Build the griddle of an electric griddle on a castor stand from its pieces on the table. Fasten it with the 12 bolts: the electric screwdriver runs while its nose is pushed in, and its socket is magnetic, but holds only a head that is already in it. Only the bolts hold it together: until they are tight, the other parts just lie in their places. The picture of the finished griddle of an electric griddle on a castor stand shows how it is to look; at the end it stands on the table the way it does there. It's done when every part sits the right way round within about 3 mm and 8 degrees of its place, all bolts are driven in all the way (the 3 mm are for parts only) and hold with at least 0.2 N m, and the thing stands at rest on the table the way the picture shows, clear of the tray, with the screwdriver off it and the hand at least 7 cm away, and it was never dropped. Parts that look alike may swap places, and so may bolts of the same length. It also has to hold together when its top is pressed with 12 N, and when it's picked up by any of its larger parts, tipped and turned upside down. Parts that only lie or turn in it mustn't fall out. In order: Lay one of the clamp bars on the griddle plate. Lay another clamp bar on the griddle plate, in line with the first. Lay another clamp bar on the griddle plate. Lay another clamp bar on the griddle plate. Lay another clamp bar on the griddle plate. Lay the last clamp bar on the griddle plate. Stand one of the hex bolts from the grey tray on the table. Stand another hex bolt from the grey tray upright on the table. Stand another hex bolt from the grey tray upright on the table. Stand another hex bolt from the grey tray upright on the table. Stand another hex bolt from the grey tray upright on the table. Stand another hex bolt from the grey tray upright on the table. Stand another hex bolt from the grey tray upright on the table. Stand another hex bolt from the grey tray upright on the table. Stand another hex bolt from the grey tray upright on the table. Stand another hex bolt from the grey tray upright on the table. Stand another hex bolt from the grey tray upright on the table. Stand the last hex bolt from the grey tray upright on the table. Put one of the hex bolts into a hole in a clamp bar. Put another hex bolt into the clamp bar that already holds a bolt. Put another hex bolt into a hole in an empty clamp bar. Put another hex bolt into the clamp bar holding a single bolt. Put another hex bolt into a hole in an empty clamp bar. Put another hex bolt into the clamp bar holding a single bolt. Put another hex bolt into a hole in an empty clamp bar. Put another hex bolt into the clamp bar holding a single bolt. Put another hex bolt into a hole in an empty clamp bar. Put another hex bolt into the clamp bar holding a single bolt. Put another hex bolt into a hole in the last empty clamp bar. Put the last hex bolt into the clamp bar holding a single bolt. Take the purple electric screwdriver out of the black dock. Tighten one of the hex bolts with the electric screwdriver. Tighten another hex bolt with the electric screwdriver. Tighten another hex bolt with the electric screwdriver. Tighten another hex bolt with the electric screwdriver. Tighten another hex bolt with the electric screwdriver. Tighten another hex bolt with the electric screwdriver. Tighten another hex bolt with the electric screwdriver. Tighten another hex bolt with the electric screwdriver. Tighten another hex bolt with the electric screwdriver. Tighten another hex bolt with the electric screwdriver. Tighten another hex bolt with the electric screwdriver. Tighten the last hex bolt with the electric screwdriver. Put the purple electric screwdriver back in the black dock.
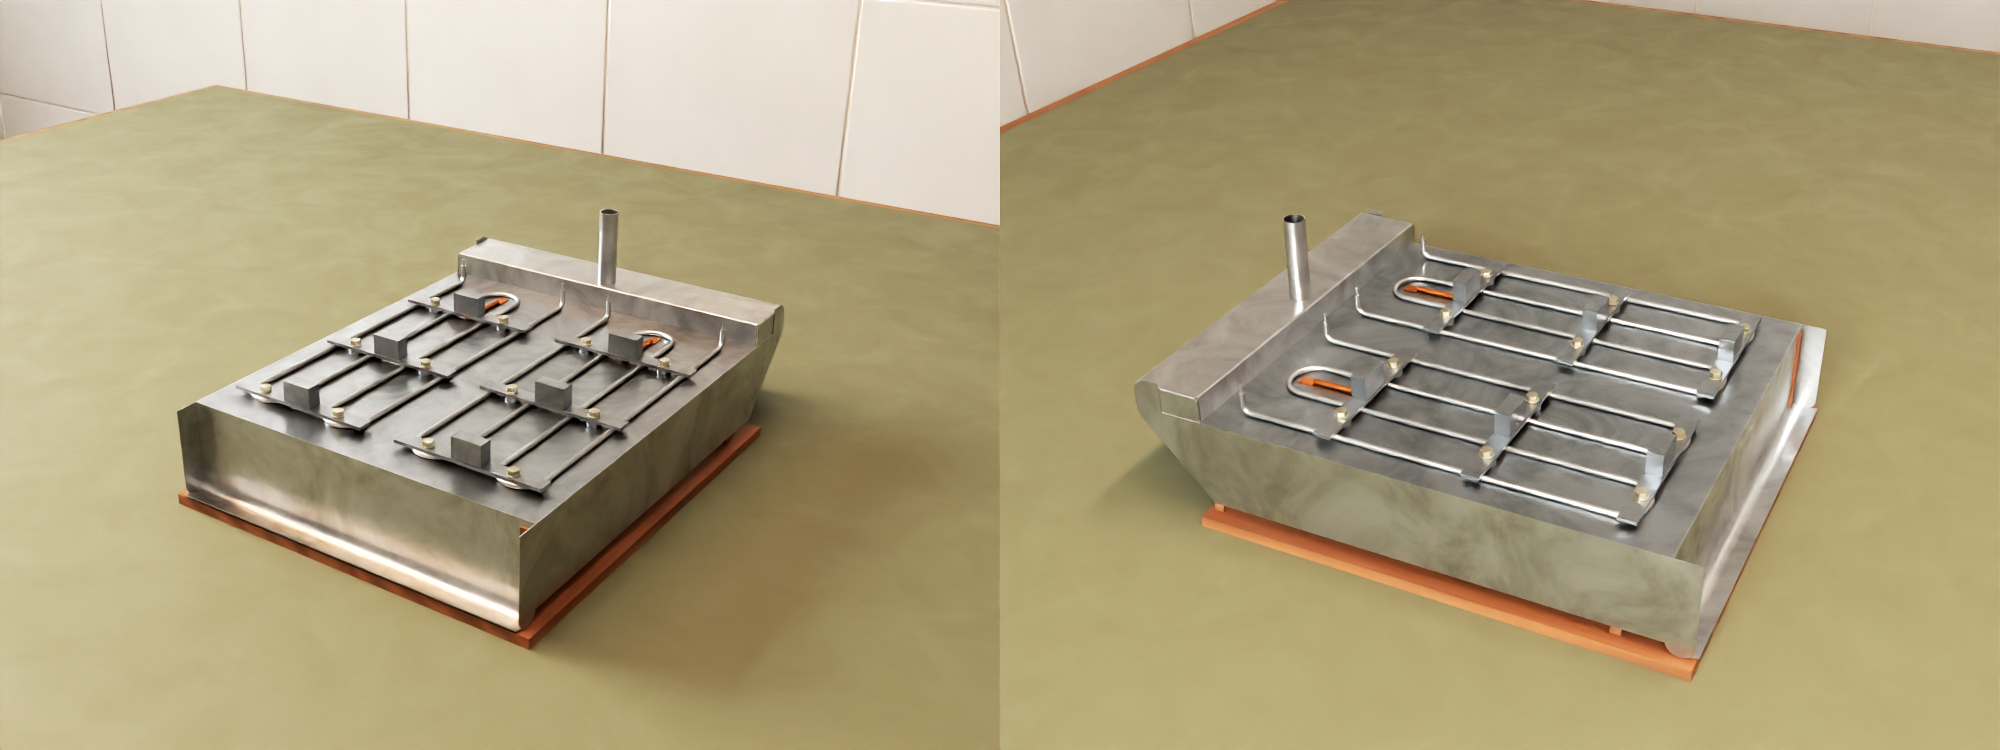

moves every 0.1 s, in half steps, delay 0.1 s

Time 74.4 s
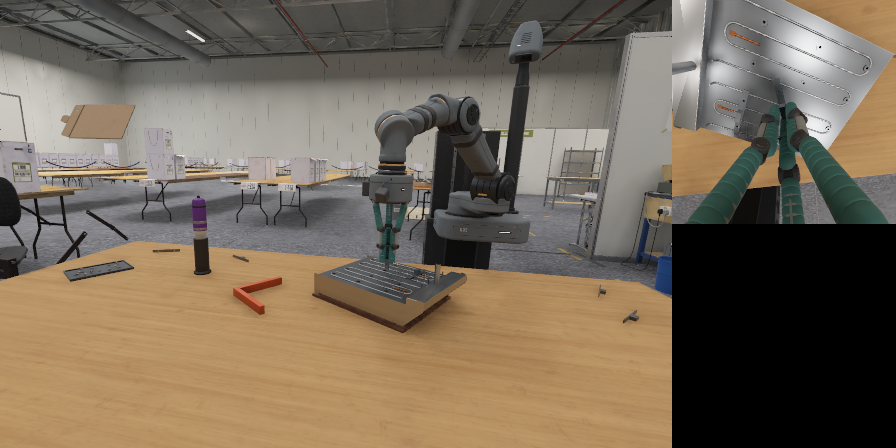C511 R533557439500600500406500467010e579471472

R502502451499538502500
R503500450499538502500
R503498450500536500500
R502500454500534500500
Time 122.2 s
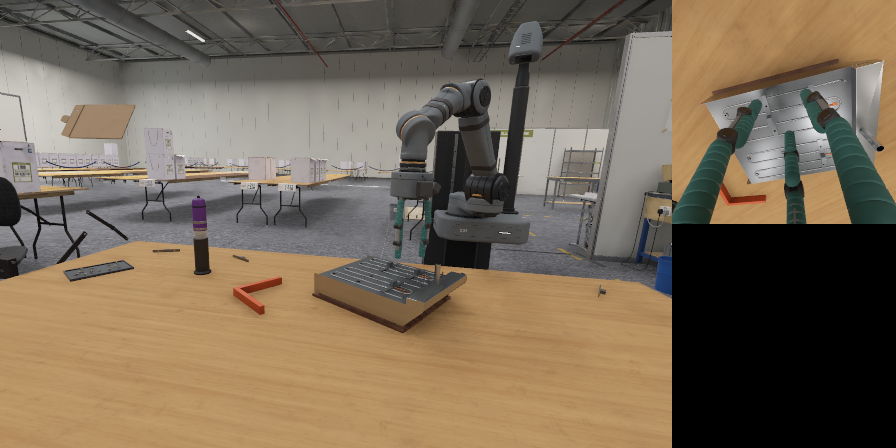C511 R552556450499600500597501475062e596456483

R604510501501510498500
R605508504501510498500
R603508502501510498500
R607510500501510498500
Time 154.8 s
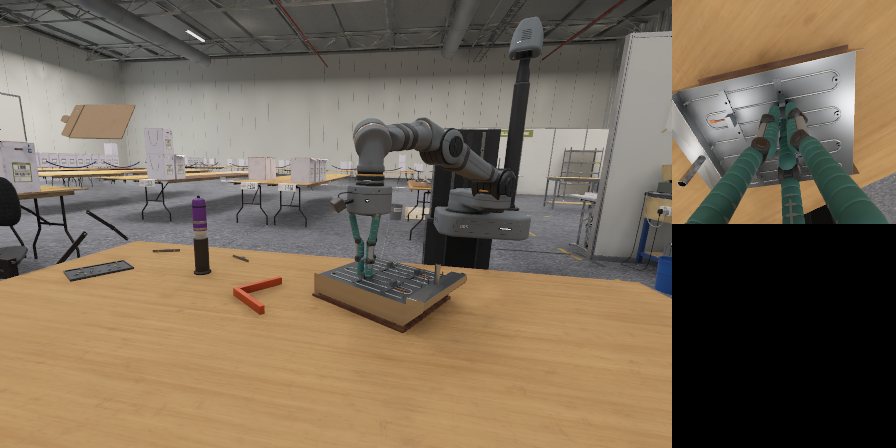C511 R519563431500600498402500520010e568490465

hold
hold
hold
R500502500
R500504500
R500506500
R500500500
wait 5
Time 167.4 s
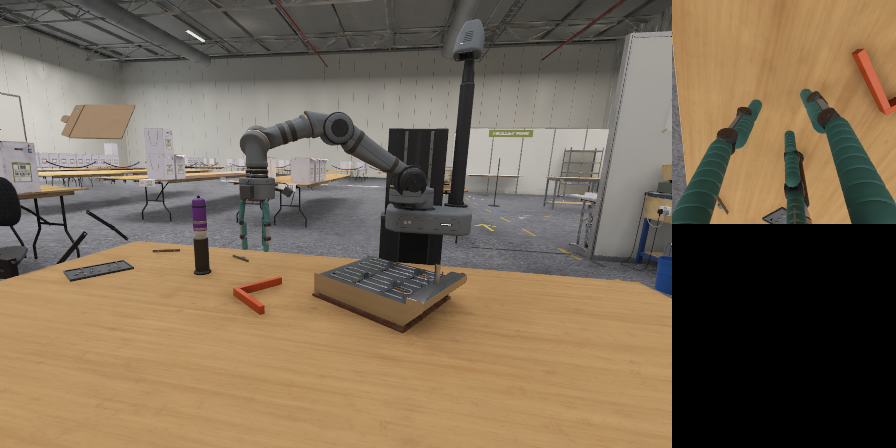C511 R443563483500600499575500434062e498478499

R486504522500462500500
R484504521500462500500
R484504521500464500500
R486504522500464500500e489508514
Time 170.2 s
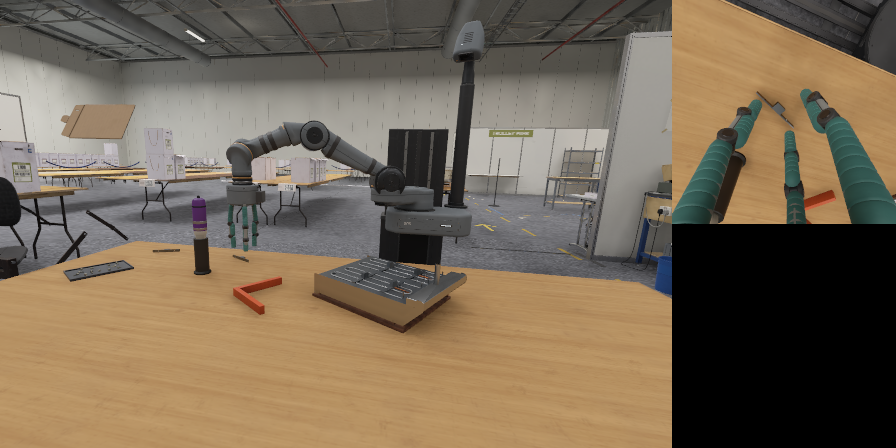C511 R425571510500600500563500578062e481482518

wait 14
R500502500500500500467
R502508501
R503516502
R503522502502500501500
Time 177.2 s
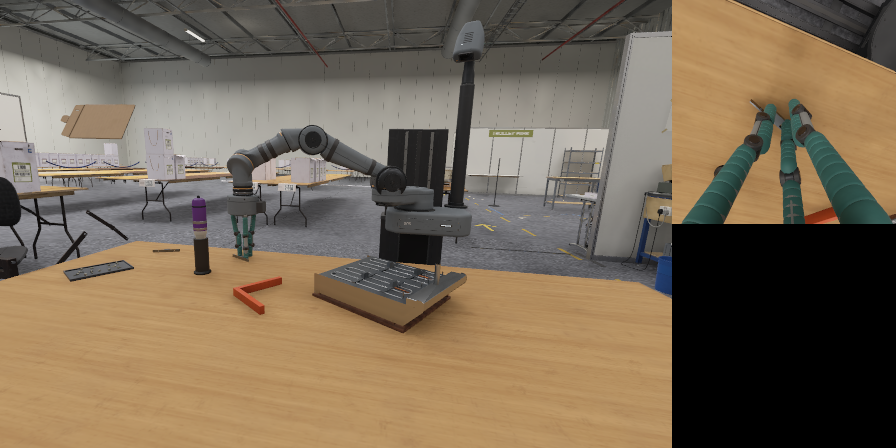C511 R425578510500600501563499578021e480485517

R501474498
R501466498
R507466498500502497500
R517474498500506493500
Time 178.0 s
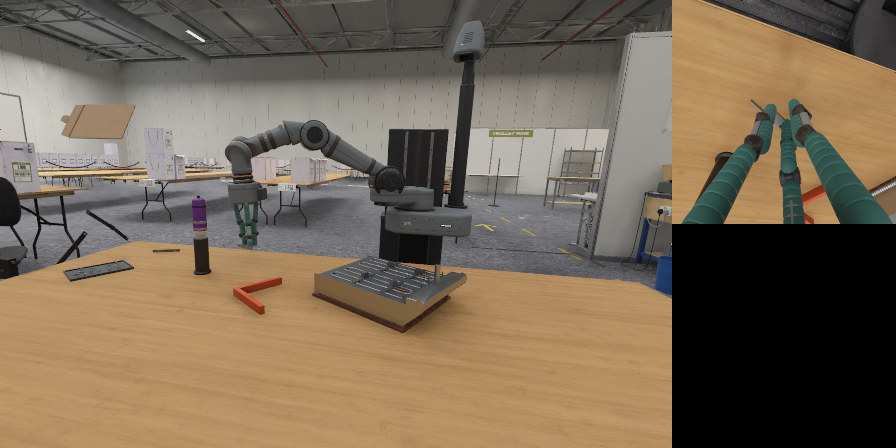C511 R433569508511599501569491572021e480482517

R565502486507520470500
R568502486507522470500
R570502487507520470500
R568502489508520469500
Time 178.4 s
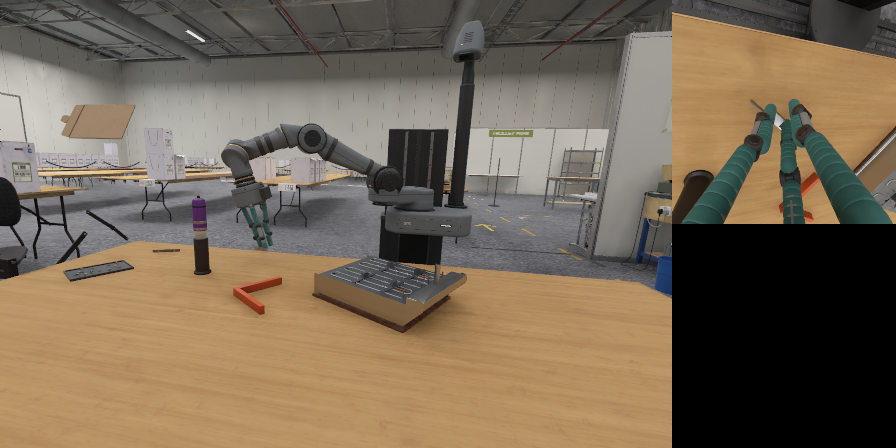C511 R445569505530595503575475562021e479485516

R568502486511520468500
R568502486513520470500
R570502487513518470500
R570502487513518470500
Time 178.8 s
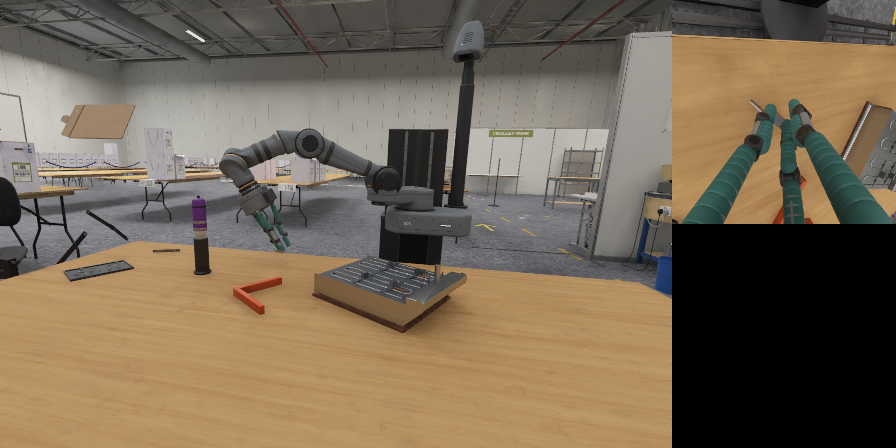C511 R462569502553584504574451545021e476490514

R567502488516518469500
R568502486517516470500
R568502486517514470500
R568502486517514470500
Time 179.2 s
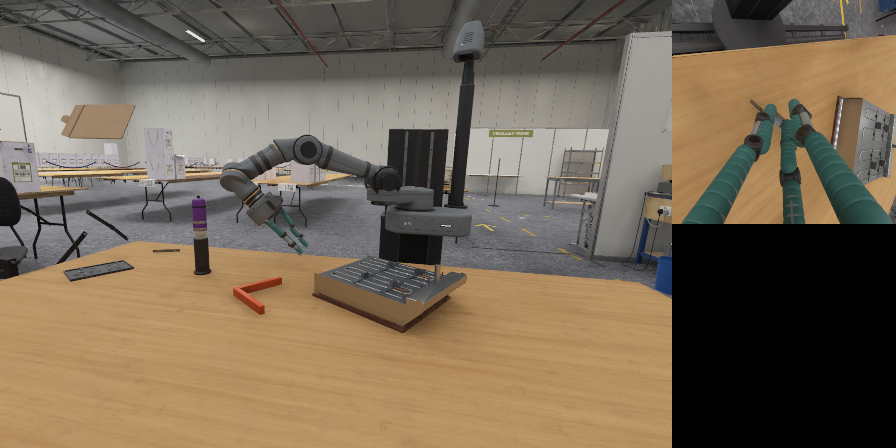C511 R476570499571570505566430529021e475495511

R567502488517514470500
R564502488518512473500
R560502487516510475500
R551502488517508478500
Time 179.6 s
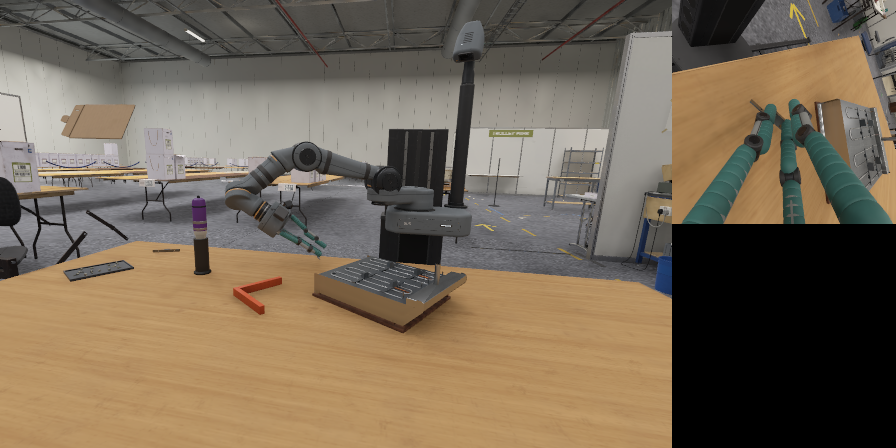C511 R489570496584554506553416514021e475499509

R540504493513506482500
R528508496508504489500e504520488
R517514498505504494500
R507520498
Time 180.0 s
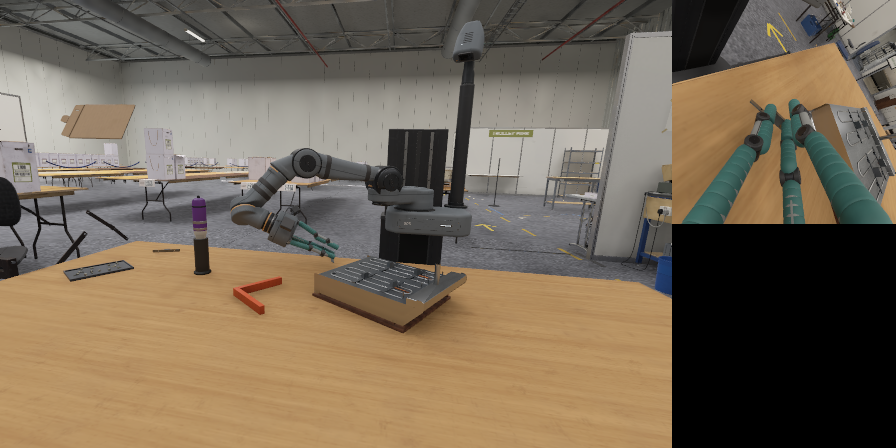C511 R499571494591541506541409503021e475505505

R500522500
R497518500
R498514499
R500508500
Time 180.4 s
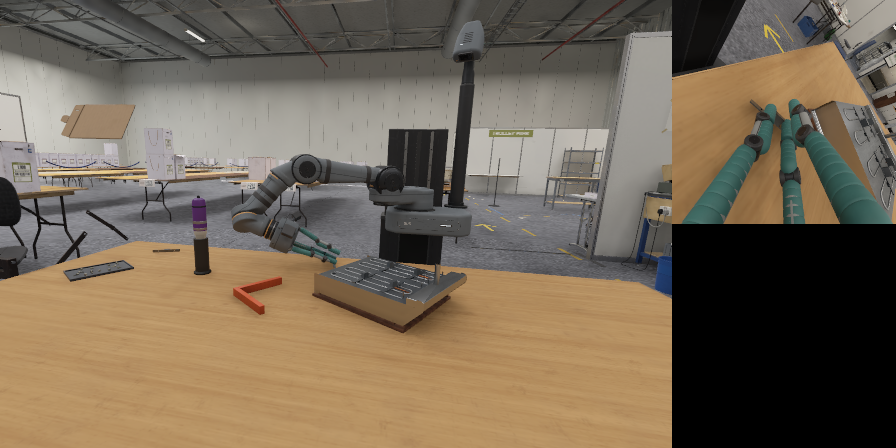C511 R499576494591540506540408502021e475509505

R500504500
hold
hold
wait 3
R500500500500500500514
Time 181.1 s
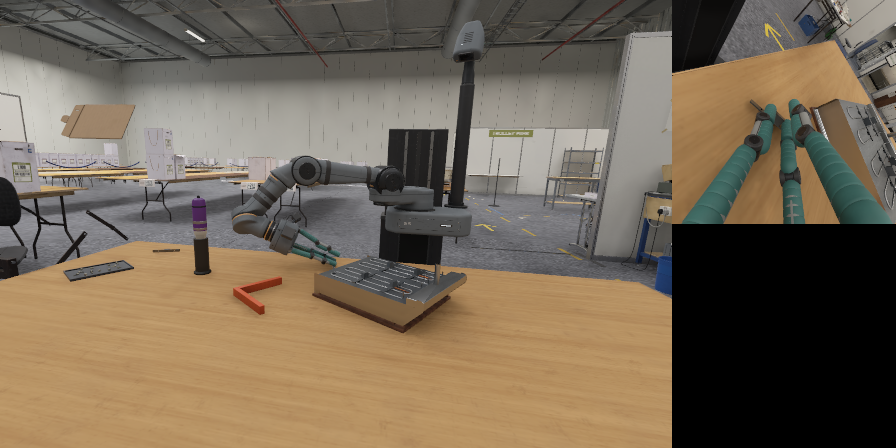C511 R499577494591541506541409502021e475509505

R500502500500500500509
hold
R500500500
hold
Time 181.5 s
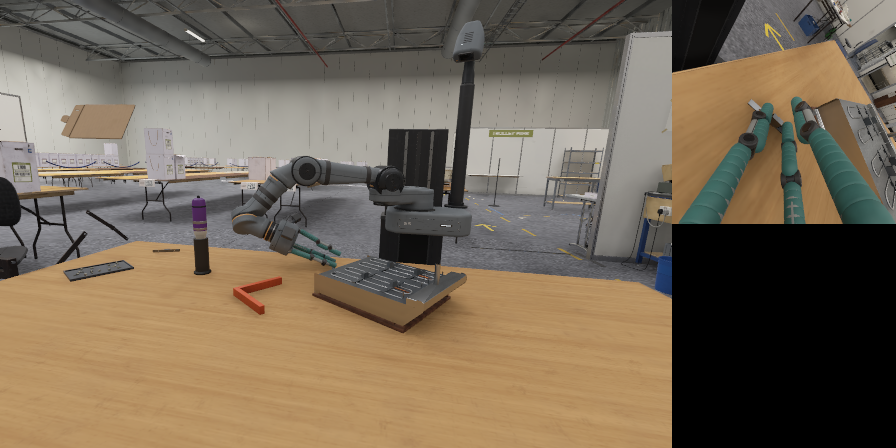C511 R499577494591541506541409502030e475509505

R500494500
R500488500
R500484500499500502500
R500482500498498503500
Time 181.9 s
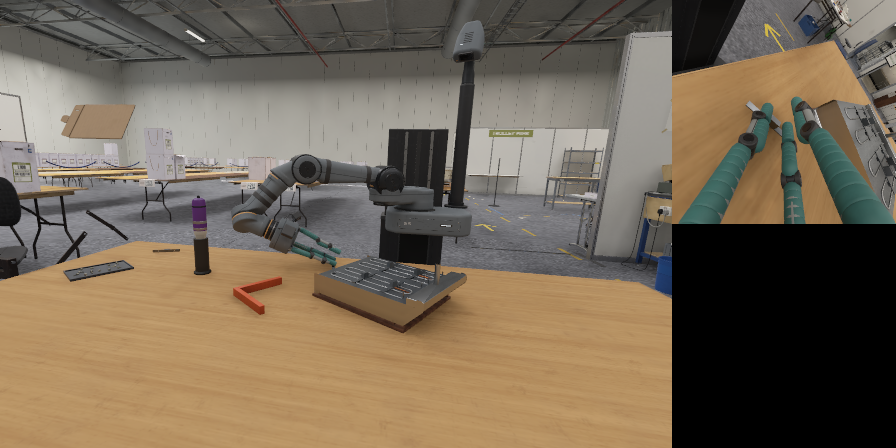C511 R499575494591541506541409503030e475507505

R500484500496498509500
R500492500492496514500
R501496498490496520500
R498496499489494524531
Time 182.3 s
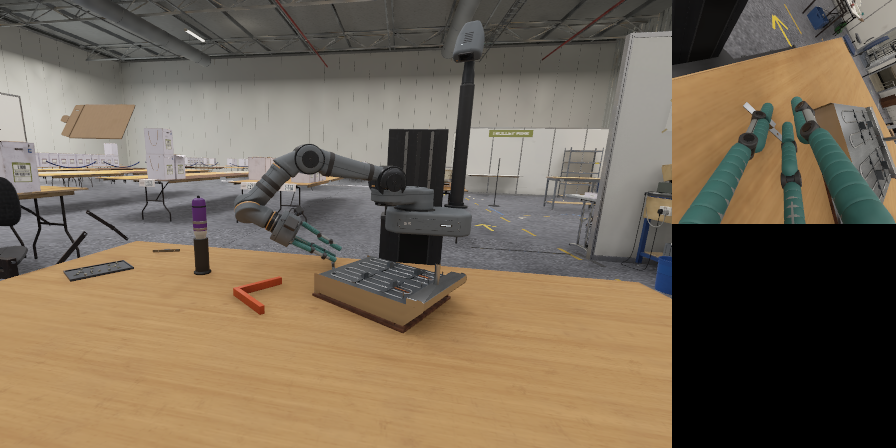C511 R499572494586551505550414508030e479497504

R498494499488492529500
R500494500486490532500
R500494500486490532500
R500494500489488532500
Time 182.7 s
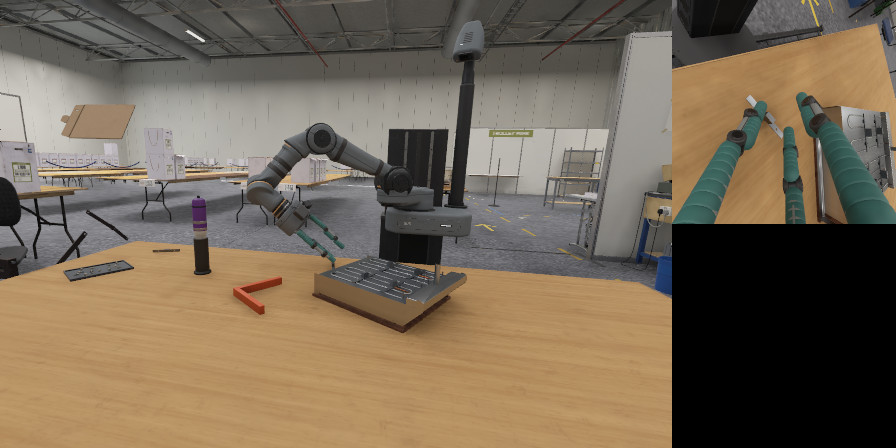C511 R499571494572570504568429520057e489481504

R498494499489488532500
R498494499489488532500
R500494500490488533500
R500496500490486533500e578454496
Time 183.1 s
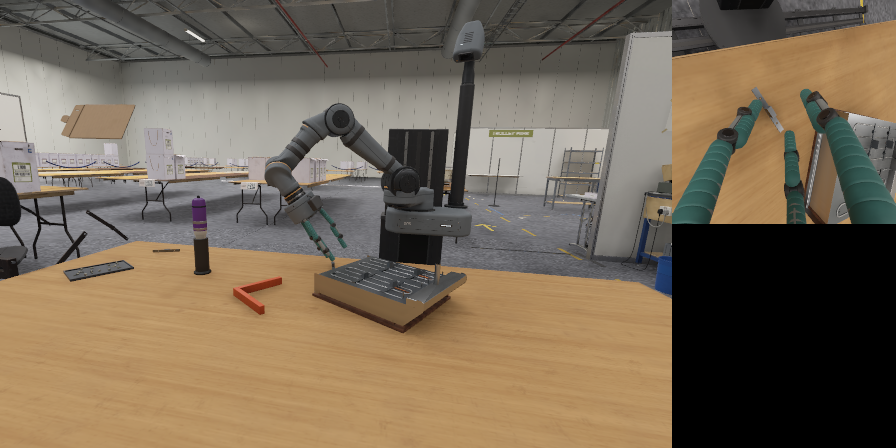C511 R499570494552585503581450532061e504468504

R501496498492486531500
R502496501493486532500
R500496500493486532500
R500494500494484531500
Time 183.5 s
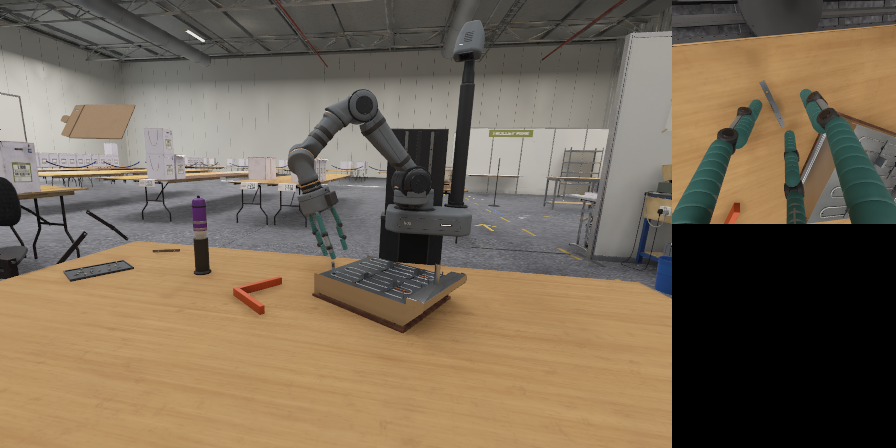C511 R500569494529596501586474543061e520459504

R501496498497486530500
R500498500497486530500
R500498500498488526500
R500498500498490519500
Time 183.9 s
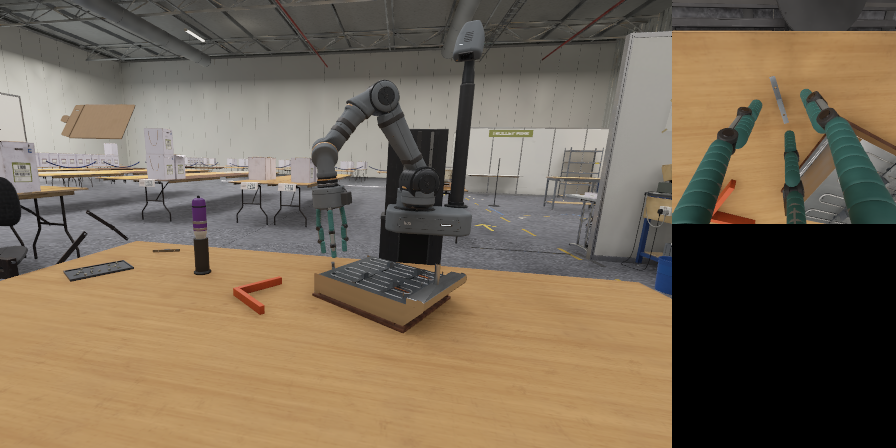C511 R500569494507600500585494553061e535453504

R501502498499494512500
R500506500500496507500
R500508500
R500508500502500501500
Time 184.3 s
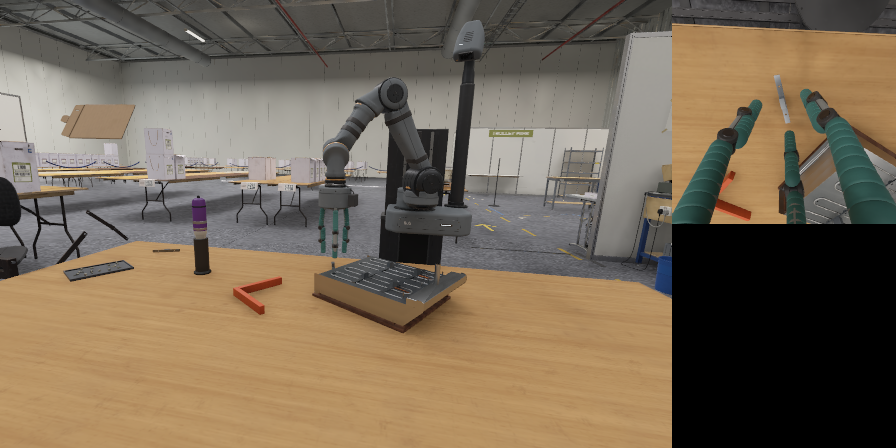C511 R500570494500600499583500556061e538453504

R500506500
hold
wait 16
R500500500500500500460
R500504500
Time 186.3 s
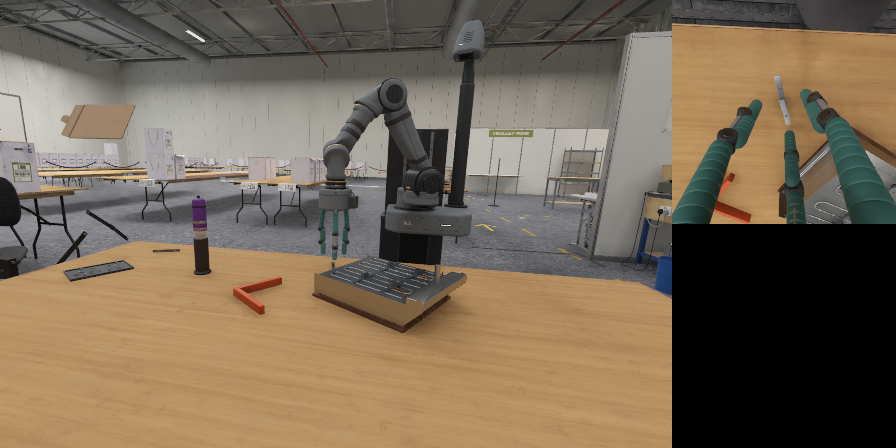C511 R500571494500600500583500555061e538453504

R500508500
R500514500497500500500
R498520499496500499500
R498520499
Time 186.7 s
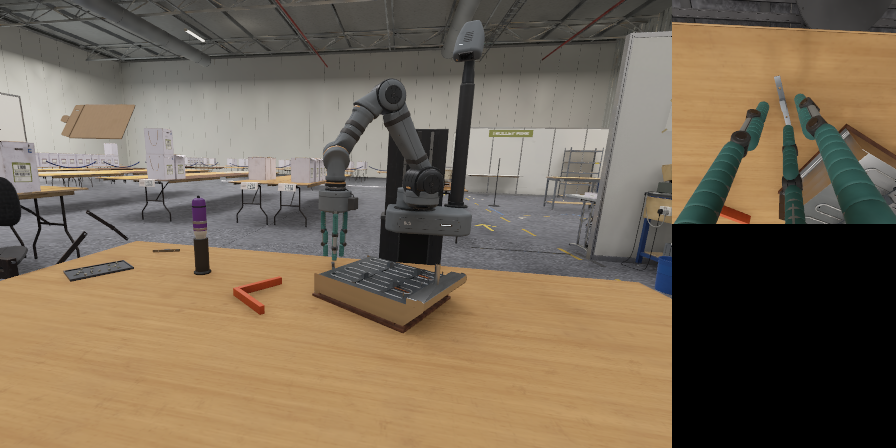C511 R500573494500600499583501555033e535454504

R498516499
R501516498
R501516498
R500514500
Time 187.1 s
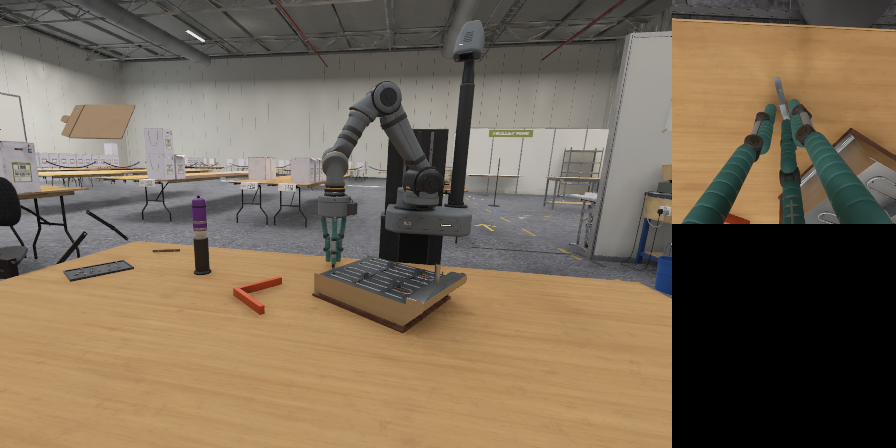C511 R500577494501600498583500555021e533455504

R500510500
hold
R500502500
hold
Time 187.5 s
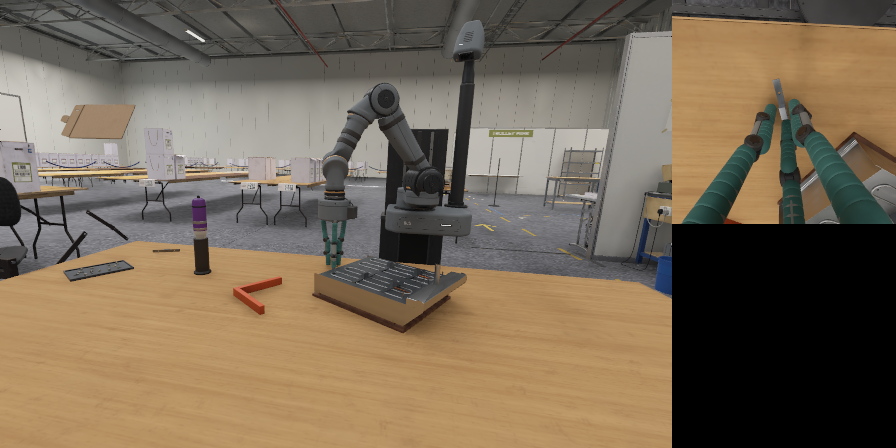C511 R500579494501600498583501556021e532457503

hold
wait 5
R498500499500500500478
hold
R500500500
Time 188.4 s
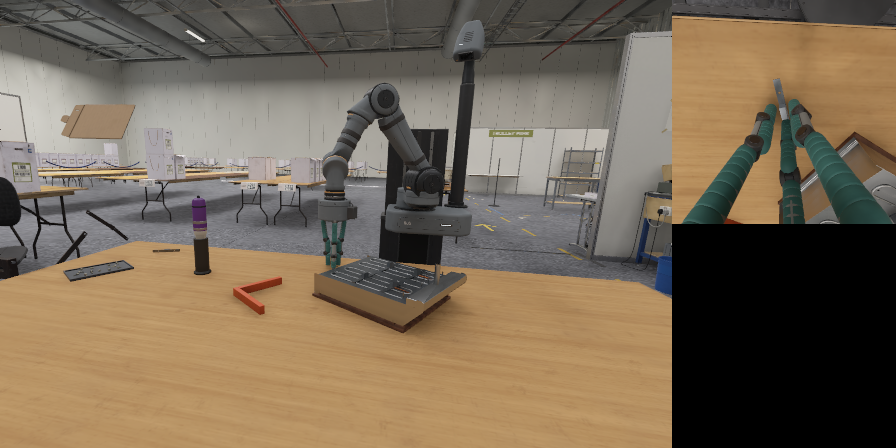C511 R499579494500600498583501555017e532457503

hold
hold
hold
hold
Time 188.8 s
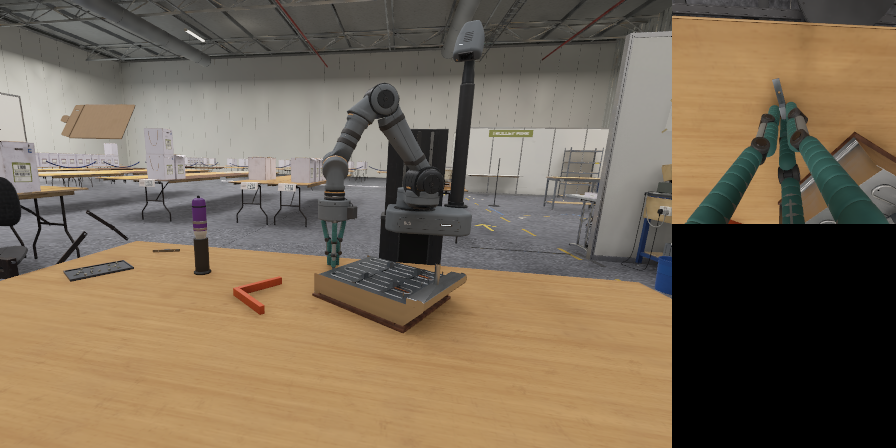C511 R500579494501600498583501555010e532457503

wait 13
R500498500
R500492500
R499484502
R500474500
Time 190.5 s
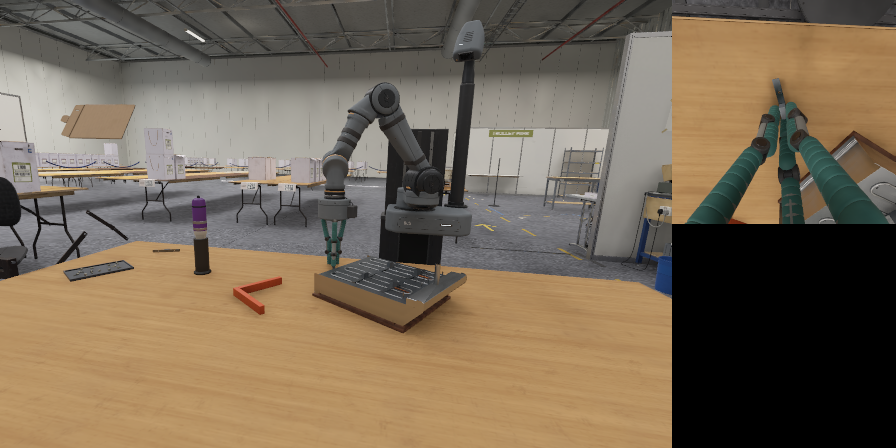C511 R499577494500600498583501555010e533456504

R500466500
R502456501
R502450501
R500444500500504500500
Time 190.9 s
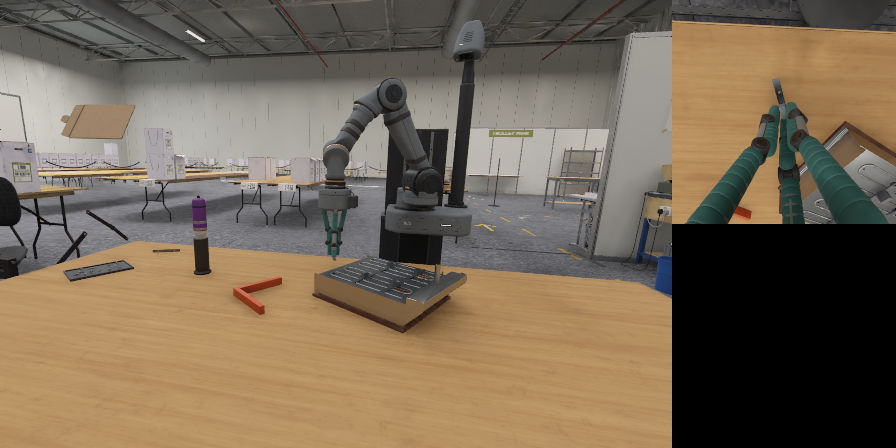C511 R500569494500600498583501555010e537453505

R501446498500508500500
R504456495500512497500
R505472494500520497500
R503488492501528498500
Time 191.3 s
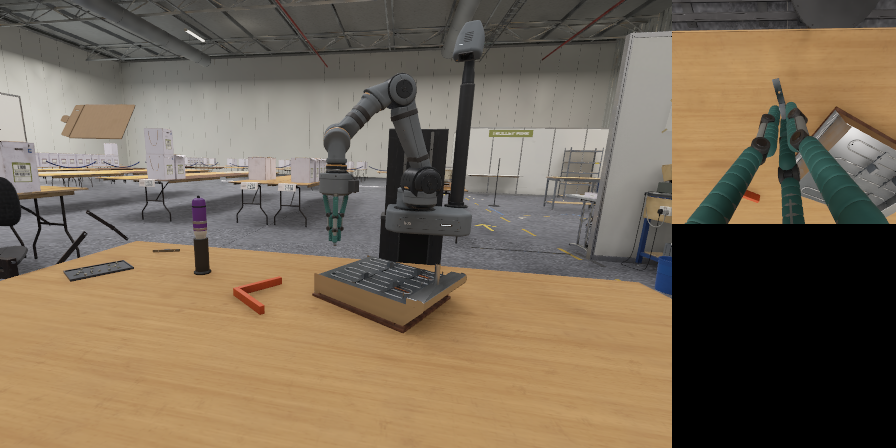C511 R500558493500600498588501547010e545449507

R506496492501532498500
R508500489500534500500
R508500489500536500500
R507500490500538500500
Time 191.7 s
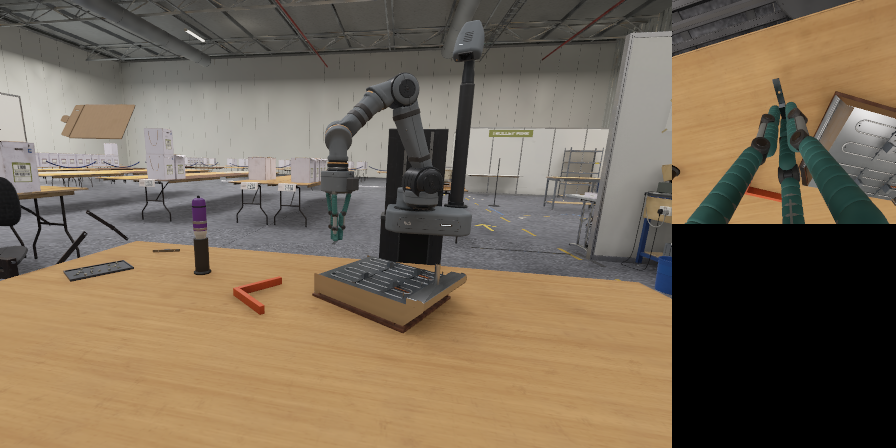C511 R502557491500600498597500522010e547449506

R507500490500538500500
R507500490500538500500
R508500489498538499500
R508500489498536499500
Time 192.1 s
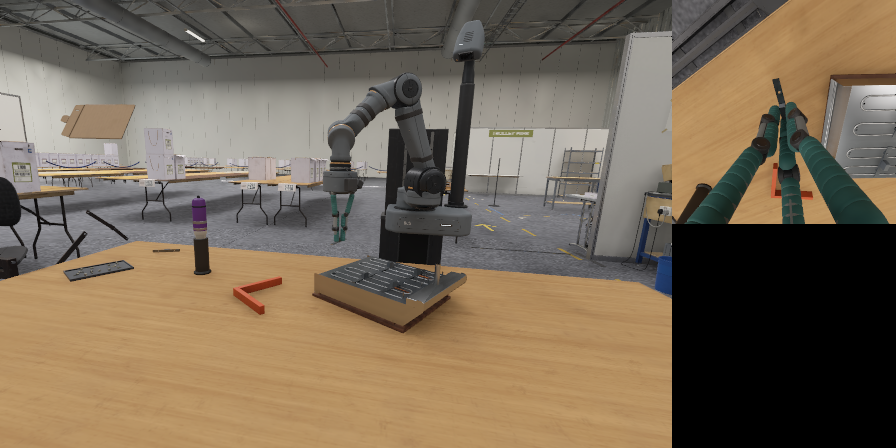C511 R503557489500600498600500493010e548449505

R507500490501536498500
R507500490501538498500
R508500489500538500500
R509500492500536500500
